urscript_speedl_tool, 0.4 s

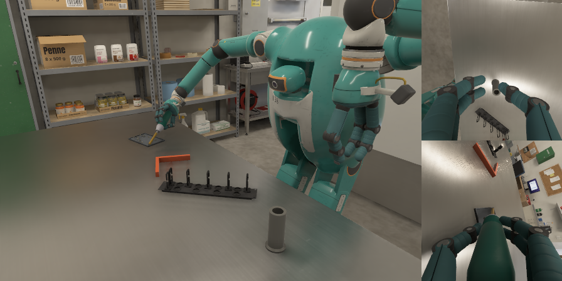R -232 434 1358, -31 43 -85, -49 -84 -25, 26, tips 0 -23 145, 12 21 145, -12 21 145. L 236 218 494, 0 100 0, -85 0 -52, 22, tips 0 20 145, 12 -19 147, -12 -18 146. Base. Camera 1259, -1 36 93, 100 2 0

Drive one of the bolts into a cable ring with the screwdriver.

speedl(in_tool([-0.010, -0.003, 0.001, 0.01, -0.01, -0.35]), a=5) # right
rq_move(231) # right
set_thumb([0.000, 0.002, -0.003]) # right
set_index([0.000, 0.000, 0.000]) # right
set_middle([0.000, 0.000, 0.000]) # right
speedl(in_tool([0.000, 0.000, 0.000, 0.00, 0.00, 0.00]), a=5) # left
rq_move(211) # left
set_thumb([0.000, 0.000, 0.000]) # left
set_index([0.000, 0.000, 0.000]) # left
set_middle([0.000, 0.000, 0.000]) # left
set_base([0.000, 0.000, 0.000])
